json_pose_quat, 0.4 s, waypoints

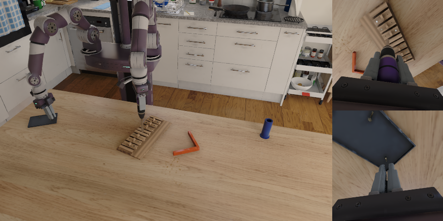R 451 -272 39, 4 20 -98, -98 18 0, 8. L 478 263 214, 0 0 -100, -84 -54 0, 35. Base. Camera 1396 602 876, -79 -19 -58, -23 97 0
{"right": {"position": [0.451, -0.272, 0.039], "rotation": [0.082, -0.636, 0.765, 0.066], "gripper": 0.008}, "left": {"position": [0.478, 0.263, 0.214], "rotation": [0.000, 0.879, -0.477, 0.001], "gripper": 0.035}, "base": [0.000, 0.000, 0.000]}

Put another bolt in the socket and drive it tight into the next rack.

{"right": {"position": [0.451, -0.273, 0.029], "rotation": [0.081, -0.641, 0.760, 0.067], "gripper": 0.009}, "left": {"position": [0.490, 0.263, 0.202], "rotation": [0.000, 0.878, -0.478, 0.001], "gripper": 0.026}}
